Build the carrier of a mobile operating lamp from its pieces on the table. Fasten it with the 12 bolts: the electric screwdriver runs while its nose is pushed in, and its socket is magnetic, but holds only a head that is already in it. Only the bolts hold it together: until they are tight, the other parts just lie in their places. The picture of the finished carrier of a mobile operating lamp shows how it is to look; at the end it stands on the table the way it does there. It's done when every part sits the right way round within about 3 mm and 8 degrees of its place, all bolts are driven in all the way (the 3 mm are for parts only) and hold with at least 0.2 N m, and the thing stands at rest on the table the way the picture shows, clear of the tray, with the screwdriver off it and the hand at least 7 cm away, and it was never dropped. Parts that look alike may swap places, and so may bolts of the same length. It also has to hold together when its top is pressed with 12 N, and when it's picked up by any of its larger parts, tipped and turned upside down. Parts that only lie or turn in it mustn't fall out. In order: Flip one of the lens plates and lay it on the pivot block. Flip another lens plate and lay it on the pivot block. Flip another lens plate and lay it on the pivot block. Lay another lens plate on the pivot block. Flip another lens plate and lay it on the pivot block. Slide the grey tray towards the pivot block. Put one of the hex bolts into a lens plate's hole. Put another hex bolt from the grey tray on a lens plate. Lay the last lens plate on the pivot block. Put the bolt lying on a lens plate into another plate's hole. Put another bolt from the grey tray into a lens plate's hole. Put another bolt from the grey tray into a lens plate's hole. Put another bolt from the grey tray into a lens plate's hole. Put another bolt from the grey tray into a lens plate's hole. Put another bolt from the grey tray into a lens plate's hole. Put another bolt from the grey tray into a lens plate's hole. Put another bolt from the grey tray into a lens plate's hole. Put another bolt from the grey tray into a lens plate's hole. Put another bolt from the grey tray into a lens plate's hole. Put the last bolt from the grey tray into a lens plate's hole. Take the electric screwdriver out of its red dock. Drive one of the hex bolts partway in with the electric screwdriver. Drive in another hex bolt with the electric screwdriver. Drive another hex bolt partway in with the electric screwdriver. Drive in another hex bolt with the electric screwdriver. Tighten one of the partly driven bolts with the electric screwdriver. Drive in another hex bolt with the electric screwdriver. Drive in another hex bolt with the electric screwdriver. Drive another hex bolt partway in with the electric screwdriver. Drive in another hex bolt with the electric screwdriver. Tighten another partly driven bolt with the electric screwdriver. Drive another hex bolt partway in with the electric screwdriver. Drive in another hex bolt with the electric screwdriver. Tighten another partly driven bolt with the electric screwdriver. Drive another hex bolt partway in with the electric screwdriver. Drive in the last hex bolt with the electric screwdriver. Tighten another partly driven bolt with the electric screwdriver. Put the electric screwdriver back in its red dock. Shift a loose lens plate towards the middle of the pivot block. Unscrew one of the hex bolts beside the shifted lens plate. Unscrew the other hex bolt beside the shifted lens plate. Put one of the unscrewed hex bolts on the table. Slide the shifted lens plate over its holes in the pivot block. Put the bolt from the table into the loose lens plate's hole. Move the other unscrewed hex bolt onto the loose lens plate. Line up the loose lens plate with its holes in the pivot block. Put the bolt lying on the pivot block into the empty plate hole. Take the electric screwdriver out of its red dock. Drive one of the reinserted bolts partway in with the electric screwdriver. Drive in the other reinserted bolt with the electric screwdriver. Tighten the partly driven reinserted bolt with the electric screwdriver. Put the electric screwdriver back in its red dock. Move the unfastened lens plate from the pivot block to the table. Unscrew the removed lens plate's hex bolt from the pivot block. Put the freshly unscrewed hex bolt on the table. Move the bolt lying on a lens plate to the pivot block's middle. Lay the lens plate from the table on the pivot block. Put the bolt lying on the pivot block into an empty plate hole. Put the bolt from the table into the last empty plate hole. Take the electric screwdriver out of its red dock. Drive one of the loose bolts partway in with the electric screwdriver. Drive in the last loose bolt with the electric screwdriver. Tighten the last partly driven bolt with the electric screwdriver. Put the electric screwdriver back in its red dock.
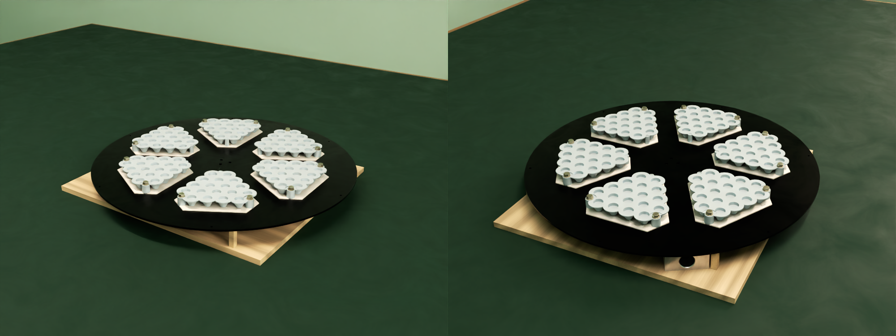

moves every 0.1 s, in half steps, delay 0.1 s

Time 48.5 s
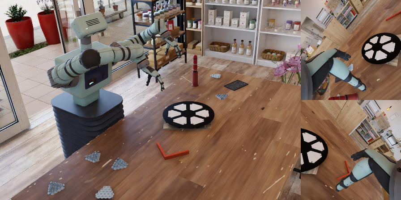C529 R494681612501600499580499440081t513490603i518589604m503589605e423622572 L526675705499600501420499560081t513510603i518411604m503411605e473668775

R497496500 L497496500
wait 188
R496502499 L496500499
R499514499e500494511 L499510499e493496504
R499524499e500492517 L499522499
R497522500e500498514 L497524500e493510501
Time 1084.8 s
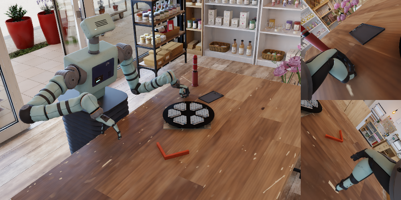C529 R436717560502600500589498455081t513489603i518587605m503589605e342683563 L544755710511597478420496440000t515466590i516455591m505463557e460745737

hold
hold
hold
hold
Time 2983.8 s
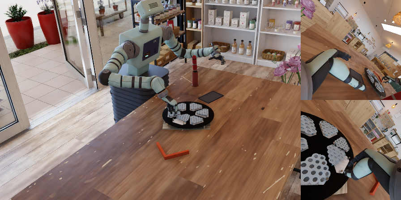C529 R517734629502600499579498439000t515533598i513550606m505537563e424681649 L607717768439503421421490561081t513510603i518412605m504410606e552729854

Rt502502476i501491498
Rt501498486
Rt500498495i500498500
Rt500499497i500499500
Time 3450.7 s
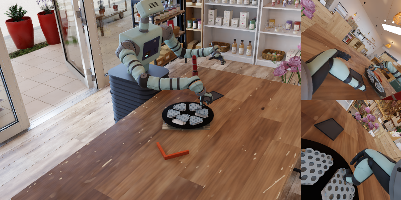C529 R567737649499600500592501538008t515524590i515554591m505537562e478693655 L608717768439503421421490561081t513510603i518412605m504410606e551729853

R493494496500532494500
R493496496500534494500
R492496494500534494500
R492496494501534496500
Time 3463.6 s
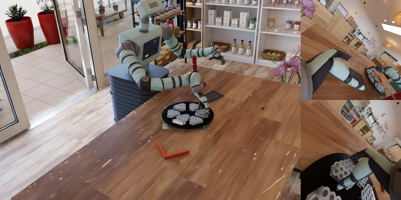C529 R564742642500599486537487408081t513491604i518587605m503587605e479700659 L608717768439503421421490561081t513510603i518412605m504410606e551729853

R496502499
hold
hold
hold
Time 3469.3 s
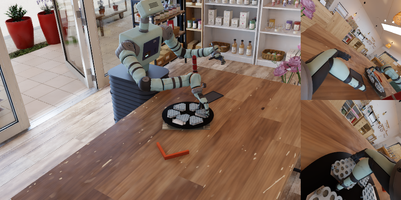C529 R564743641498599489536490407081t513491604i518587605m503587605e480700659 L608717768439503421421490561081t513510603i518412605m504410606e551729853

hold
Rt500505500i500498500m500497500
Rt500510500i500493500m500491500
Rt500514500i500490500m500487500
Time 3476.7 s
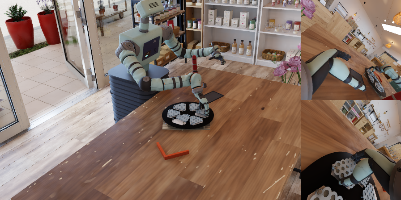C529 R564743642498599489536491407064t513502604i518580606m503577605e480700659 L608717768439503421421490561081t513510603i518412605m504410606e551729853

R497494503497498500500
R496494501497500500500
hold
R499494501497500500500
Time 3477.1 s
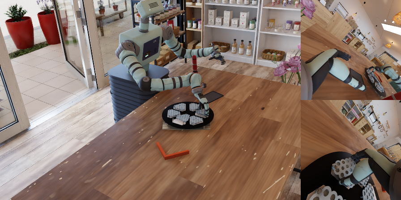C529 R564743642498599488537489408064t513502604i518580606m503578605e480700659 L608717768439503421421490561081t513510603i518412605m504410606e551729853

hold
R499496501497500500500
hold
hold
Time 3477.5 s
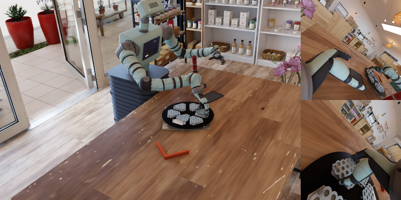C529 R564743642498599486537488408064t513502604i518580606m503578605e480700659 L608717768439503421421490561081t513510603i518412605m504410606e551729854

R497494503
hold
Rt500507500
hold
Rm501496500
hold
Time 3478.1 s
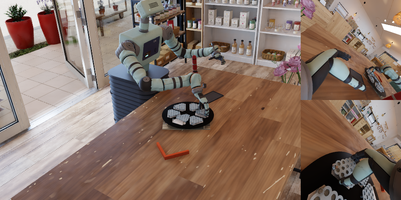C529 R564743642498599486537488408064t513503604i518581606m503578606e480700659 L608717768439503421421490561081t513510603i518412605m504410606e551729854

hold
hold
hold
hold
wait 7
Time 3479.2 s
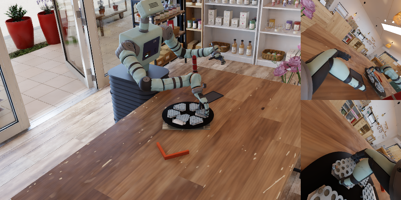C529 R564743642498599486537488408064t513503604i518581606m503578606e480700659 L608717768439503421421490561081t513510603i518412605m504410606e551729854

hold
hold
hold
Rm500497500
hold
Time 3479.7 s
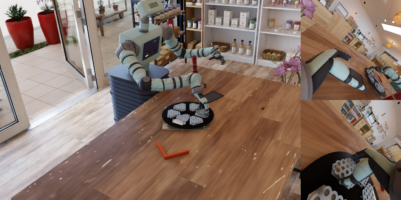C529 R564743642498599486537488408064t513503604i518581606m503578606e480700659 L608717768439503421421490561081t513510603i518412605m504410606e551729854

hold
hold
hold
hold
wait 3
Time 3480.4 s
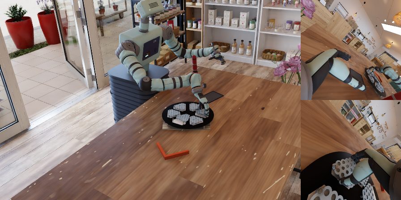C529 R564743642498599486537488408064t513503604i518581606m503578606e480700659 L608717768439503421421490561081t513510603i518412605m504410606e551729854

Rt499507501
hold
hold
hold
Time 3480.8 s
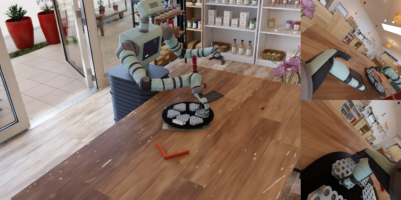C529 R564743642498599486537488408064t513503605i518581606m503578606e480700659 L608717768439503421421490561081t513510603i518412605m504410606e551729854

Rt500507500
hold
hold
hold
hold
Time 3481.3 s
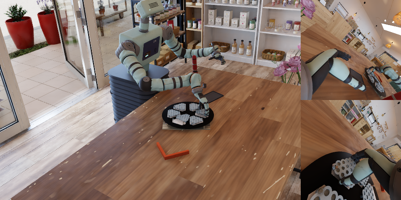C529 R564743642498599486537488408064t513503605i518581606m503578606e480700659 L608717768439503421421490561081t513510603i518412605m504410606e551729854

hold
hold
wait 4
Ri500495500
hold
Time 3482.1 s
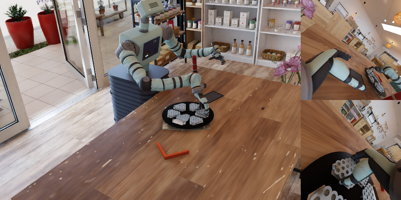C529 R564743642498599486537488408064t513503605i518581606m503578606e480700659 L608717768439503421421490561081t513510603i518412605m504410606e551729854

hold
hold
Rt501507500
hold
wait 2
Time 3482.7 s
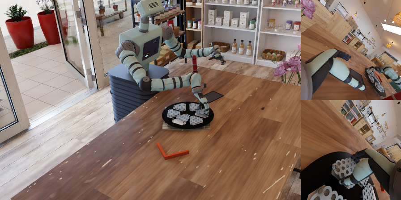C529 R564743642498599486537488408064t513503604i518580605m503578606e480700659 L608717768439503421421490561081t513510603i518412605m504410606e551729854

hold
hold
hold
Rt500506501
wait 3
Rt499507500i500495501
R499496501497500500500t500513499i500492501m500495499
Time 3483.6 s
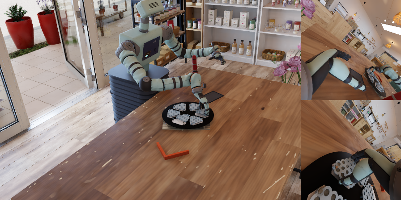C529 R564743642498599486537488408064t513503605i518580605m503578606e480700659 L608717768439503421421490561081t513510603i518412605m504410606e551729854

Rt500514499i500490501m500494499
R499494501497500497500t500514499m500493499
R499492501497500497500t500514500i499489501
R497492503496500499500i499490501m501494500e503492497
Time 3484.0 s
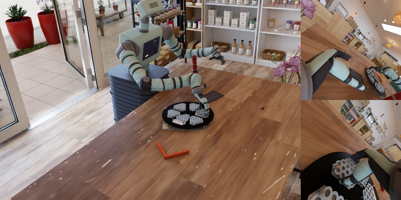C529 R564743642499599484536486408062t513503604i518579606m503577605e480701659 L608717768439503421421490561081t513510603i518412605m504410606e551729854

Rt500515500
R497494503496500499500
hold
R496494501496500499500
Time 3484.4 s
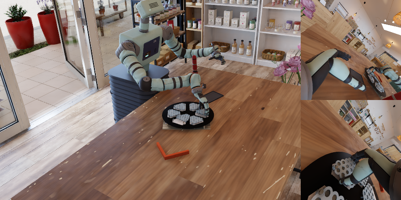C529 R564743642499598482536483408062t513503604i518579606m503578606e480700659 L608717768439503421421490561081t513510603i518412605m504410606e551729854

hold
R497494503496500499500
Rm500493499
hold
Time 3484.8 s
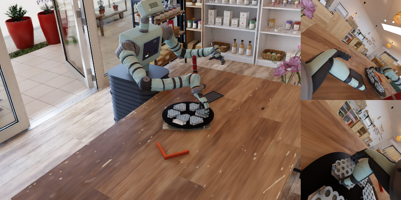C529 R564743642500598480536481409063t513503604i518579606m503578606e480700659 L608717768439503421421490561081t513510603i518412605m504410606e551729854

hold
hold
R496494501
hold
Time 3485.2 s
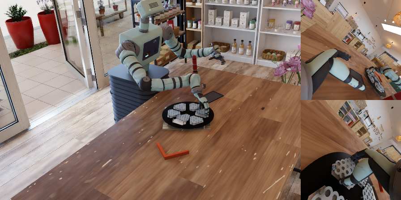C529 R564743642500598480536481409063t513503604i518579606m503578606e480700659 L608717768439503421421490561081t513510603i518412605m504410606e551729854

hold
hold
hold
hold
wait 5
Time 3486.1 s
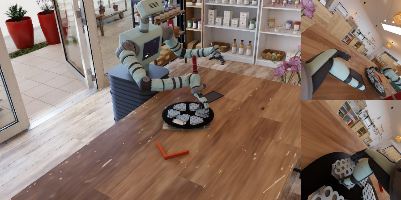C529 R564743642500598480536481409063t513503604i518579606m503578606e480700659 L608717768439503421421490561081t513510603i518412605m504410606e551729854

hold
hold
hold
hold
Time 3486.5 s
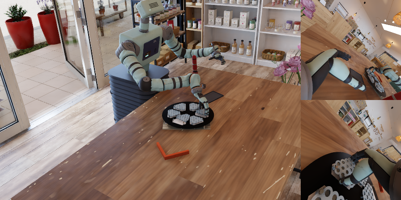C529 R564743642500598480536481409063t513503604i518579606m503578606e480700659 L608717768439503421421490561081t513510603i518412605m504410606e551729854

hold
hold
hold
hold
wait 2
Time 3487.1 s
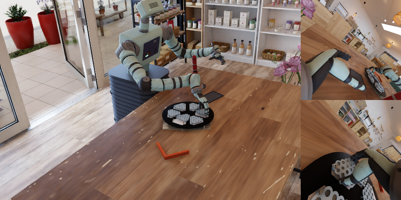C529 R564743642500598480536481409063t513503604i518579606m503578606e480700659 L608717768439503421421490561081t513510603i518412605m504410606e551729854

hold
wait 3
Ri500490501
hold
hold
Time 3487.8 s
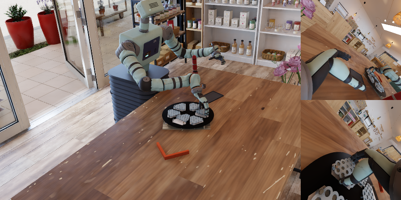C529 R564743642500598480536481409063t513503604i518579606m503578606e480700659 L608717768439503421421490561081t513510603i518412605m504410606e551729854

hold
hold
hold
hold
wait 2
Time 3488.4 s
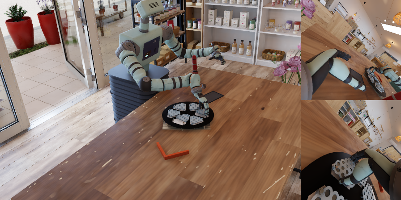C529 R564743642500598480536481409063t513503604i519579606m503578606e480700659 L608717768439503421421490561081t513510603i518412605m504410606e551729854

hold
hold
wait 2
Rt501515500
hold
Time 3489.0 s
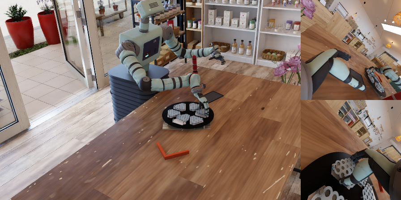C529 R564743642500598480536481409063t513503604i519579606m503578606e480700659 L608717768439503421421490561081t513510603i518412605m504410606e551729854

hold
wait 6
Ri499491501
hold
hold
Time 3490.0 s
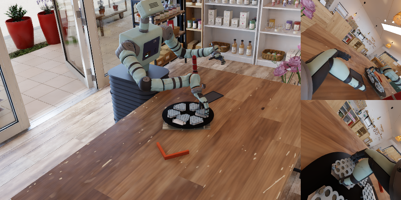C529 R564743642500598480536481409063t513503605i519579606m503578606e480700659 L608717768439503421421490561081t513510603i518412605m504410606e551729854

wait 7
Rt500507500i499495500m500496499
Rt501500500i500500501m500499500
Rt500499500i500501500m500501500
Rt500499500i500501500m500501500
Rt500498500i500502500m500502500
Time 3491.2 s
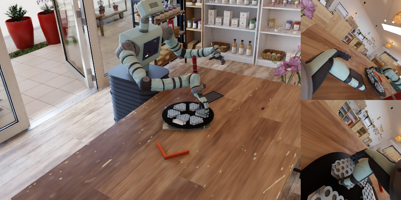C529 R563743642500598479536481409067t514501604i518581606m503580606e480700659 L608717768439503421421490561081t513510603i518412605m504410606e551729854

Rt500498500i500503500m500503500
Rt499491500i500507499m500507500
Rt499492500i499505499m500505500
Rt499495500i499502500m500502500
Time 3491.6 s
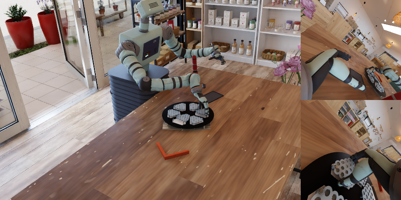C529 R563743642500598479536481409080t513494604i518586605m503586606e480700659 L608717768439503421421490561081t513510603i518412605m504410606e551729854

Ri499499500
hold
hold
hold
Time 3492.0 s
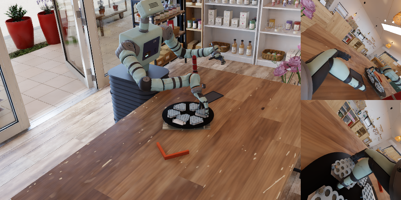C529 R564743642500598479536481409079t513493604i517583606m503586606e480700659 L608717768439503421421490561081t513510603i518412605m504410606e551729854

Ri500503499
hold
Ri500504498
hold
Ri501504498
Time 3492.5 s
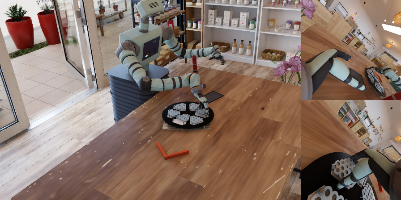C529 R563743642500598479536481409079t513493604i517584606m503586606e480700659 L608717768439503421421490561081t513510603i518412605m504410606e551729854

Ri501504498
Ri501504497
Ri500502499
hold
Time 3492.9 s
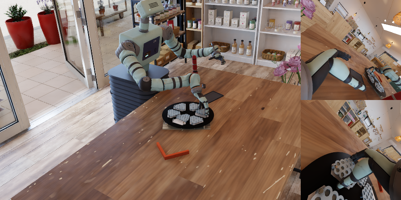C529 R563743642500598479536481409080t513493604i518586605m503586606e480700659 L608717768439503421421490561081t513510603i518412605m504410606e551729854

hold
Ri500499501
hold
hold
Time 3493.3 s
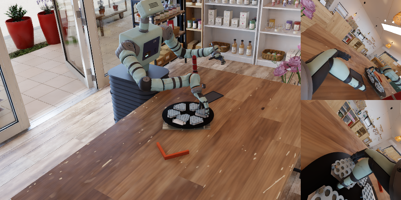C529 R563743642500598479536481409081t513493604i518586605m503586606e480700659 L608717768439503421421490561081t513510603i518412605m504410606e551729854

hold
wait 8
R499498499503498500500
R499498499506498500500
R497498500507500501500
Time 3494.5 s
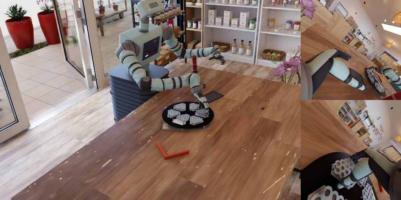C529 R564743642500598481537482409080t513493604i518586605m503586606e480700659 L608717768439503421421490561081t513510603i518412605m504410606e551729854

R497498500507500501500
R499498499507500501500
R499498499507500501500
R500498500507500501500
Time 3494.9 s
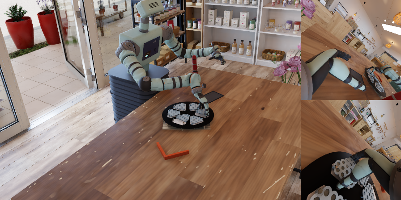C529 R564743642499599486537488408080t513493604i518586605m503586606e480699659 L608717768439503421421490561081t513510603i518412605m504410606e551729854

R500498500506500500500
R499496499504500501500
hold
hold
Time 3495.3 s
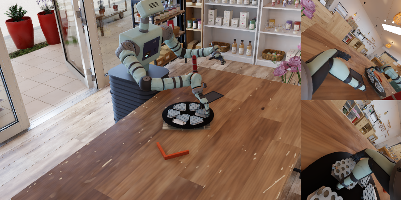C529 R564743642497599490537492408080t513493604i518586605m503586606e480699659 L608717768439503421421490561081t513510603i518412605m504410606e551729854

hold
Rt500506500i500496500m500496499
Rt500512500i500491500m500490499
Rt500512500i500490500m500489500
R497498500t500498500i500496500m500488500
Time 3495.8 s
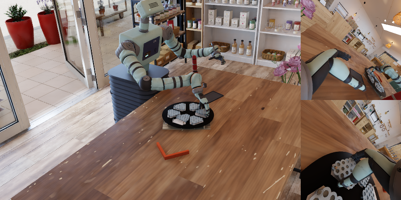C529 R564743642497599490537492408069t513498604i518580605m503579605e480699659 L608717768439503421421490561081t513510603i518412605m504410606e551729854

Rt500504501i499500500m501500500
Rt500510501i499497501
Rt500516501i499495501m501502500
Rt500514501m500499500
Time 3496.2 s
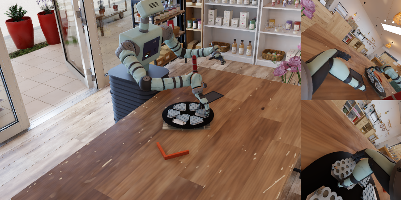C529 R564743642497599490537492408069t513498604i518580606m503579605e480699659 L608717768439503421421490561081t513510603i518412605m504410606e551729854

Rt500512501i499493501m500497500
hold
Rm501497500
hold
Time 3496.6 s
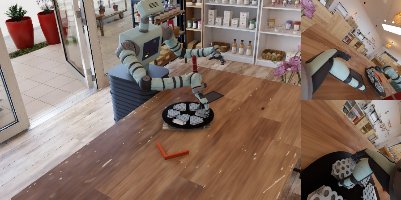C529 R564743642497599490537492408068t513498604i518580606m503579605e480699659 L608717768439503421421490561081t513510603i518412605m504410606e551729853

hold
hold
hold
hold
Rt499512501
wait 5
Rt500512501
hold
hold
Rm501498500
hold
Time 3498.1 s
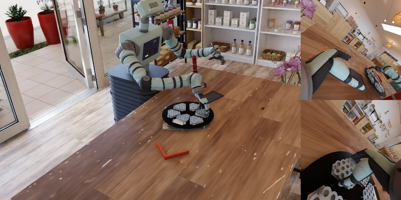C529 R564743642497599490537492407068t513498604i518580606m503578605e480699659 L608717768439503421421490561081t513510603i518412605m504410606e551729853

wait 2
R497496500499498496500
R497496500497498489500
R496498499496498484500
R496498499496500484500
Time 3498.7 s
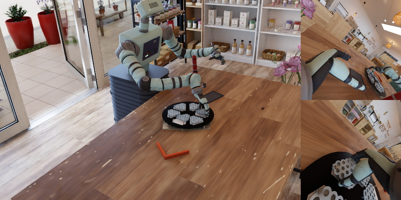C529 R564743642503599489537488408068t513498604i517580606m503579605e477700658 L608717768439503421421490561081t513510603i518412605m504410606e552729853

R497498500494500489500i500494501
R499498501
R499498501496500501500
R500498503497500508500
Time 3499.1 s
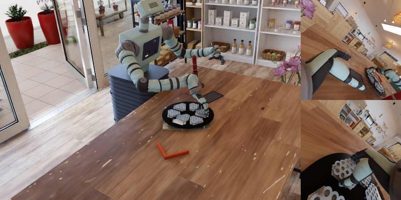C529 R564743642509599486536484408068t512499604i518580606m503579605e476701658 L607717768439503421421490561081t513510603i518412605m504410606e552729853

R500496503497500511500
R499494501498500513500i500493501
R500494500500500514500m501497500
R500494500501500513500
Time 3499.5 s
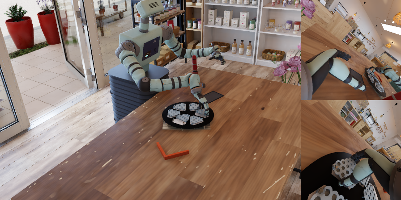C529 R564743642499599485537487408068t512499605i518580606m503579605e480700659 L608717768439503421421490561081t513510603i518412605m504410606e551729853

R500494500501502513500
R500494500501502513500
R499494501501500510500
hold
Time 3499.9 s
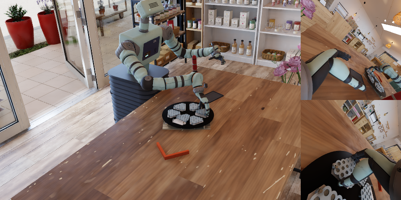C529 R564743642489599487537491408068t513499605i518580606m503579605e484699661 L608717768439503421421490561081t513510603i518412605m504410606e551729854

R497496500499500499500
R497496500497498491500
R497498500499498487500
R496498501500498486500
